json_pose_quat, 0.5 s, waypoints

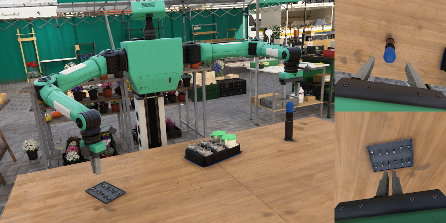R 624 -421 106, 0 0 -100, 87 49 0, 8. L 521 594 248, 0 1 -100, 0 -100 -1, 72. Base. Camera 1671 -445 600, -92 29 -27, 32 94 -7
{"right": {"position": [0.624, -0.421, 0.106], "rotation": [0.001, 0.504, 0.864, -0.001], "gripper": 0.008}, "left": {"position": [0.521, 0.594, 0.248], "rotation": [0.003, -1.000, 0.002, 0.002], "gripper": 0.072}, "base": [0.000, 0.000, 0.000]}

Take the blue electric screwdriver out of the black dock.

{"right": {"position": [0.646, -0.421, 0.055], "rotation": [-0.001, 0.431, 0.902, 0.000], "gripper": 0.009}, "left": {"position": [0.522, 0.595, 0.173], "rotation": [0.000, -1.000, 0.002, 0.000]}}
